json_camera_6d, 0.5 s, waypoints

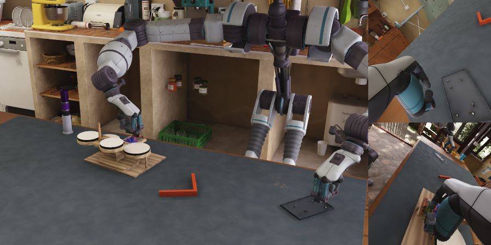R -224 45 1796, -1 93 36, 79 23 -57, 2, tips 24 43 133, 27 75 135, 9 55 83. L 440 244 1341, -1 93 37, 78 -23 59, 0, tips 24 -44 134, 27 -72 136, 9 -54 93. Base. Camera 1547, 0 -93 -37
{"right": {"position": [-0.224, 0.045, 1.796], "rotation": [0.616, -0.283, 0.735, 0.788, 0.229, -0.572], "gripper": 0.002, "thumb": [0.024, 0.043, 0.133], "index": [0.027, 0.075, 0.135], "middle": [0.009, 0.055, 0.083]}, "left": {"position": [0.440, 0.244, 1.341], "rotation": [-0.627, -0.290, 0.723, 0.779, -0.225, 0.585], "gripper": 0.000, "thumb": [0.024, -0.044, 0.134], "index": [0.027, -0.072, 0.136], "middle": [0.009, -0.054, 0.093]}, "base": [0.000, 0.000, 0.000]}

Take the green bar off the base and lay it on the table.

{"right": {"position": [-0.100, 0.064, 1.720], "rotation": [0.616, -0.284, 0.735, 0.788, 0.229, -0.572], "gripper": 0.000, "thumb": [0.024, 0.044, 0.132], "index": [0.027, 0.073, 0.134], "middle": [0.009, 0.054, 0.084]}, "left": {"position": [0.441, 0.244, 1.342], "rotation": [-0.627, -0.290, 0.723, 0.779, -0.225, 0.585], "gripper": 0.000, "thumb": [0.024, -0.044, 0.134], "index": [0.027, -0.072, 0.136], "middle": [0.009, -0.054, 0.093]}, "base": [0.000, 0.000, 0.000]}
